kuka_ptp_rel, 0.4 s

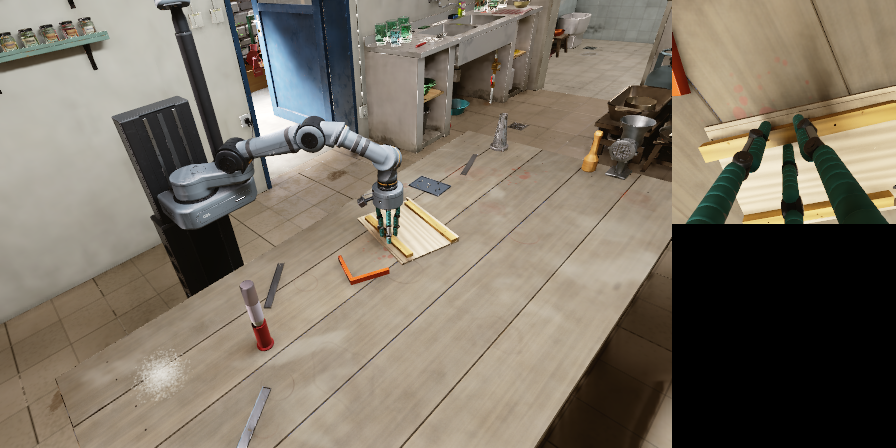R joints -56 19 68 51 -19 72 -87, 547 428 798, -1 1 -100, -97 -23 1, 37. Torso joints 722. Base. Camera 1297 -392 1657, -64 50 -58, 67 73 -10

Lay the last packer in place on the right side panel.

PTP_REL {A1 -0.09, A2 0.02, A3 0.29, A4 0.09, A5 0.14, A6 -0.46, A7 0.23}
GRIP(27.7)
